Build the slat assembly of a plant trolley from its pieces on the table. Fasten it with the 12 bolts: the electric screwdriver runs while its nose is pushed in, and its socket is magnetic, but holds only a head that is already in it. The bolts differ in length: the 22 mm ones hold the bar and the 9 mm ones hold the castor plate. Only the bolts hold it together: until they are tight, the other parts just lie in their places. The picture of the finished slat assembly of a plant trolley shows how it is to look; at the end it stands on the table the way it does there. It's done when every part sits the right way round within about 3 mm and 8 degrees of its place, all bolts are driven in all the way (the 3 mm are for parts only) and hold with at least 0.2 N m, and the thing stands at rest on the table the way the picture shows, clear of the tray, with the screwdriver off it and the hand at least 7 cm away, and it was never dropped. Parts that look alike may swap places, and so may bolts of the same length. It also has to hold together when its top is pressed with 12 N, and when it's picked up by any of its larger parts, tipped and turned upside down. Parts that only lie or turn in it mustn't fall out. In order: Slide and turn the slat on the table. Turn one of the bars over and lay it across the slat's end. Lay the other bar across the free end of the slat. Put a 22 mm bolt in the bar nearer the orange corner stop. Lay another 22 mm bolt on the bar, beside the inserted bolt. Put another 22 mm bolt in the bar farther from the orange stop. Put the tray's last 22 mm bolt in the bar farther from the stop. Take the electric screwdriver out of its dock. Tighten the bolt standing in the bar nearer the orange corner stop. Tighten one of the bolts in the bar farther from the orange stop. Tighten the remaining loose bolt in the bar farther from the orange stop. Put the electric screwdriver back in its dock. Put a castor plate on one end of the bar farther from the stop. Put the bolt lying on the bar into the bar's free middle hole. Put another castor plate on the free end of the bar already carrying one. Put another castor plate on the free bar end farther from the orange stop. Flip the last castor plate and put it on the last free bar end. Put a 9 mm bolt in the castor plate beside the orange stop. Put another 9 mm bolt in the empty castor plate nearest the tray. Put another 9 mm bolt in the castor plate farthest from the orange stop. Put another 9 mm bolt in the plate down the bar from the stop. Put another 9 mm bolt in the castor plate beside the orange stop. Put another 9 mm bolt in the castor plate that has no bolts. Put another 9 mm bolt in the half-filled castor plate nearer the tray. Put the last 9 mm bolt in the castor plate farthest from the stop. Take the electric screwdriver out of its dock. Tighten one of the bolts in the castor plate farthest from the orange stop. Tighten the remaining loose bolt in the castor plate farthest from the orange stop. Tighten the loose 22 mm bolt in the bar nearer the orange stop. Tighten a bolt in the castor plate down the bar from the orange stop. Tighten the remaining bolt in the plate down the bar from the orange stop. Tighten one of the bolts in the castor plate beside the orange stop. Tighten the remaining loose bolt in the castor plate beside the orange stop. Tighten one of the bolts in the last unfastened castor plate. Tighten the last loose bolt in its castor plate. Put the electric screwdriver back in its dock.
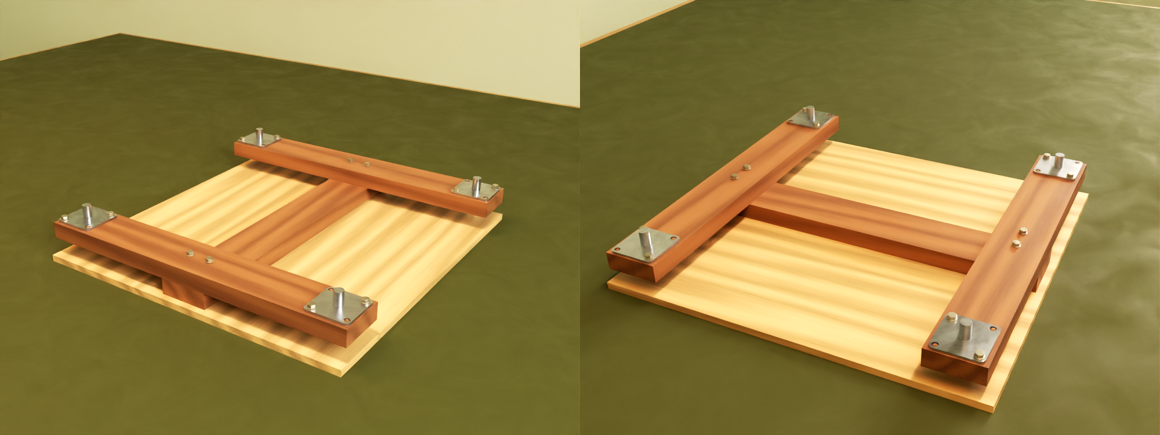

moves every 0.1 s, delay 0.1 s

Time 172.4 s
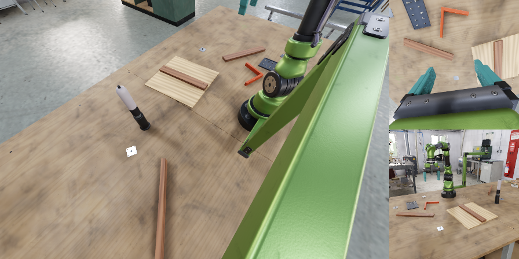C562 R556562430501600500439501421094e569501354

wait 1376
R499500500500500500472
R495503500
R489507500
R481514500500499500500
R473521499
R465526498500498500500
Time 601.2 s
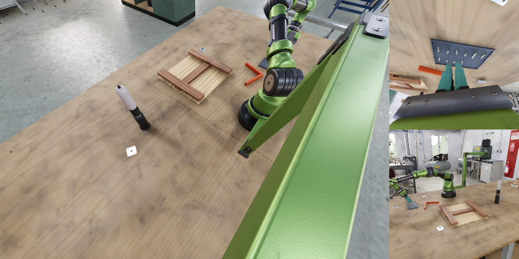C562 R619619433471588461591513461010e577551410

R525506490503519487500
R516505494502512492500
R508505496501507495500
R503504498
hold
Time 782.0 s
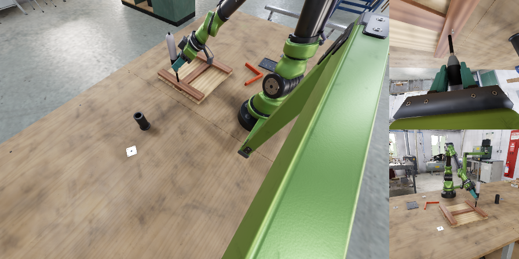C562 R477597387434574510487501401032e562501351

hold
hold
R499504500
hold
R500505500
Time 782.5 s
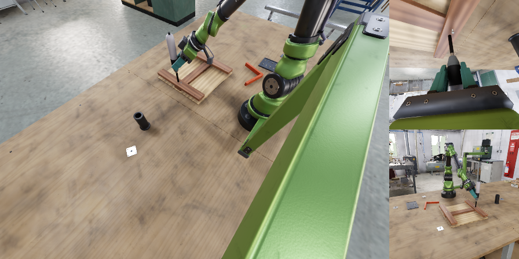C562 R477597387434574509487501401032e562501351

hold
hold
hold
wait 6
R500506500
hold
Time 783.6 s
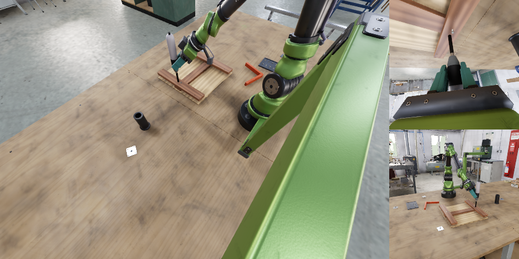C562 R477597387434574510487501401032e562501351

hold
hold
hold
hold
hold
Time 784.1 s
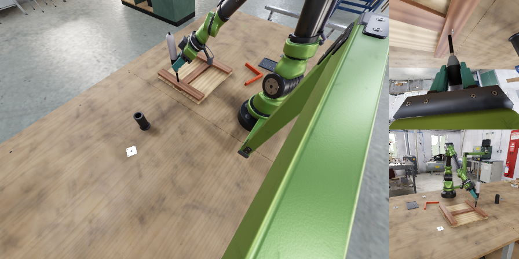C562 R477597387433574510487501401032e562501351

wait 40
R500504499
R500500499
R500497500498500499500
R500497503496500500500
R501498506493500501500
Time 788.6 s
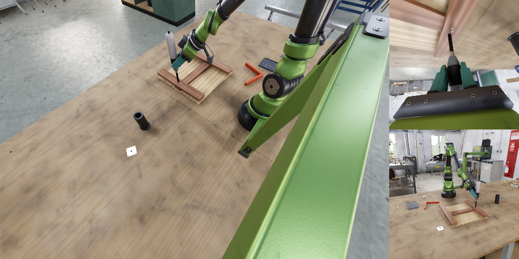C562 R477596387434574509487500401032e562500350

R502498509489500502500
R502498512487500502500
R502499513486500502500
R502500513486501502500
R503501513486501502500
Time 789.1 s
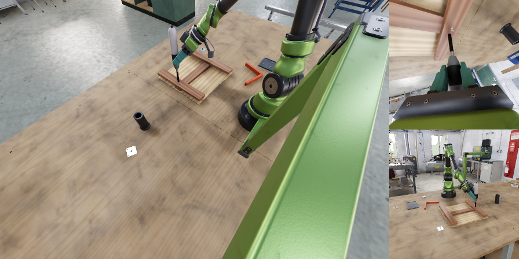C562 R478597393432573491488477403032e561503358

R502502512486501502500
R501503512486500502500
R500503510488500502500
R501502507490500502500
R501500503
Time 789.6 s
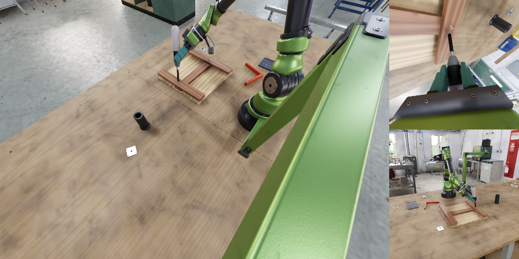C562 R478598399430566474489453412032e559508371

R500496500
R500492494505500500500
R501490488511500499500
R502490482517501498500
R504490477522501498500
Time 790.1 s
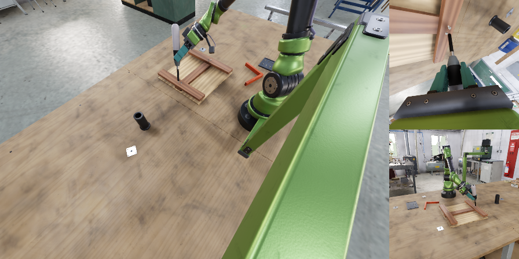C562 R479595396430568480488461409032e560506368

R505492475524500498500
R505495478522499498500
R504498484517499498500
R502500490510500499500
R501500495505500500500
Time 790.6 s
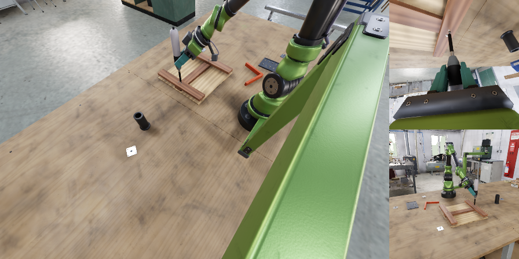C562 R481593385432573507488498401032e565499345

hold
hold
hold
R500499500
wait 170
R501500500
R501500499
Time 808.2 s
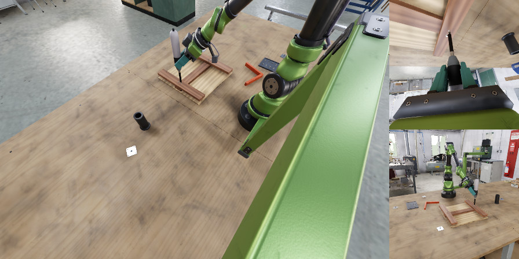C562 R481593384432573509488500401032e566499343

R501501499
R501502499
R500503500
R500503500
R501503500
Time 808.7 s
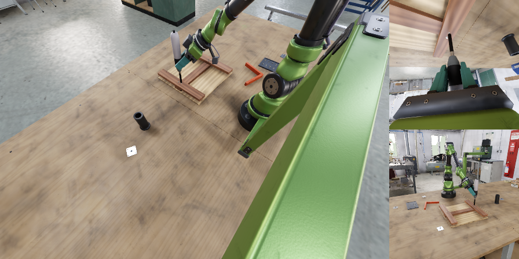C562 R481594384432573509488500401032e565499344

R501504500
R501505500
hold
R500504500
R500504500
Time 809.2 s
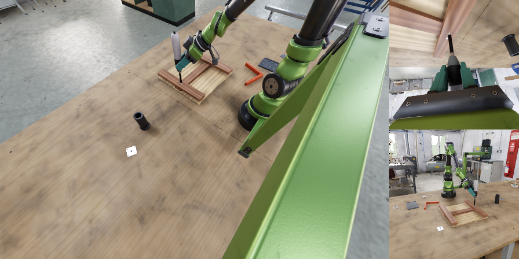C562 R481595384432573509488500401032e565499345

R500504500
hold
hold
hold
R500504500
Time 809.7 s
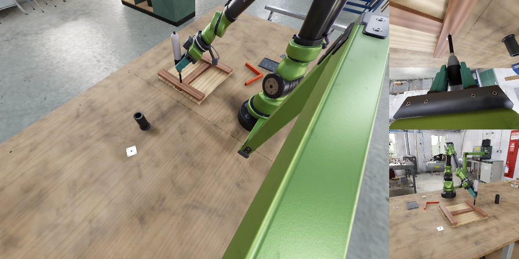C562 R481595384432573509488500401032e565499345

hold
hold
hold
hold
hold
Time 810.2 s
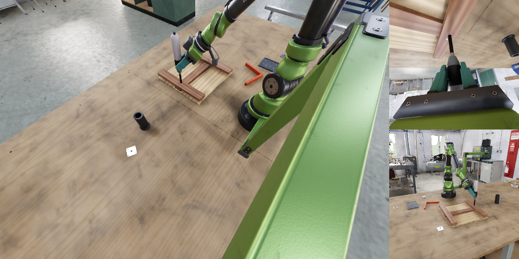C562 R481596384432573508488500401032e565499345

R500503500
hold
hold
hold
hold
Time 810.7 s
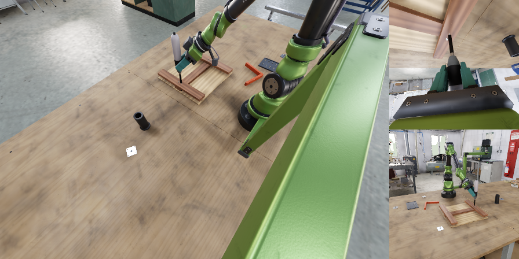C562 R481596384432573508488500401032e565499346

hold
hold
hold
hold
hold
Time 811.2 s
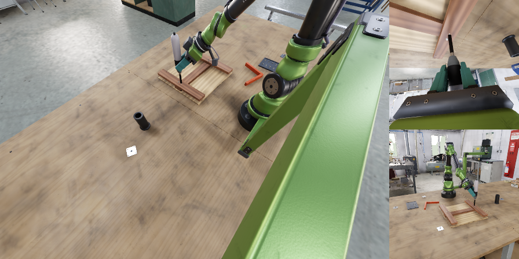C562 R481596384432573508488500401032e565499346

hold
hold
hold
R500503500
hold
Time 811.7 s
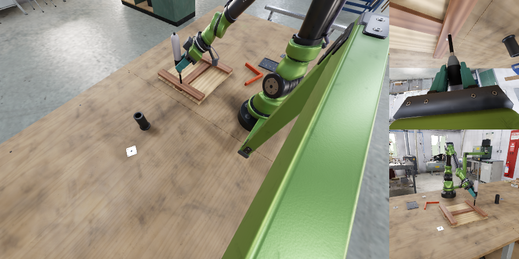C562 R481596384432573508488500401032e565499346

hold
hold
hold
hold
hold
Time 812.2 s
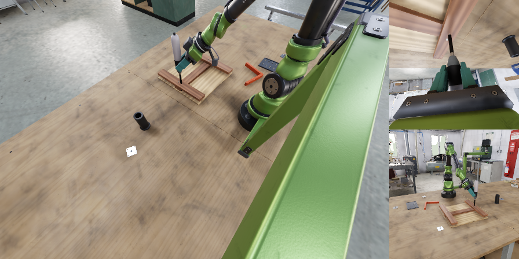C562 R481596384432573509488500401032e565499346

hold
hold
R500503500
hold
hold
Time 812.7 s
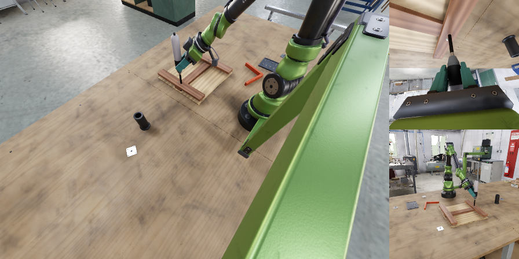C562 R481596384432573509488500401032e564499346

hold
hold
hold
hold
hold
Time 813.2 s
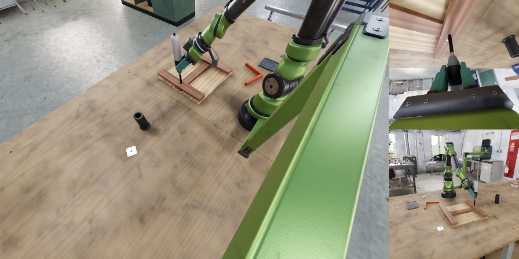C562 R481596384432573509488500401032e564499346

hold
R500503500
hold
hold
R500503500
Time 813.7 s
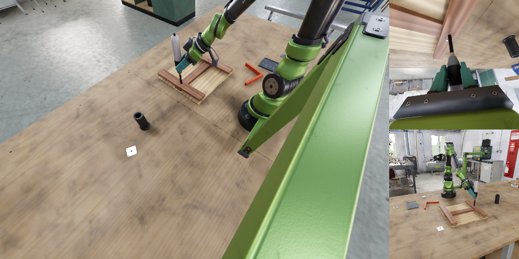C562 R481597384432573509488500401032e564499346

hold
hold
hold
hold
hold
